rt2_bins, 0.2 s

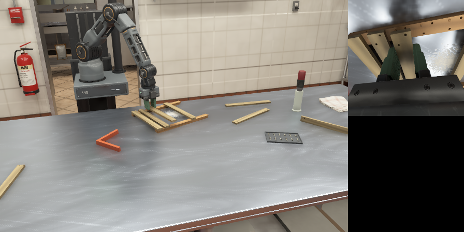R 370 288 45, 1 1 -100, -35 94 1, 26. Base. Camera 1878 52 638, -89 22 -40, 25 97 -2

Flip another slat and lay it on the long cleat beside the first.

0 128 128 127 128 128 128 255 128 128 128
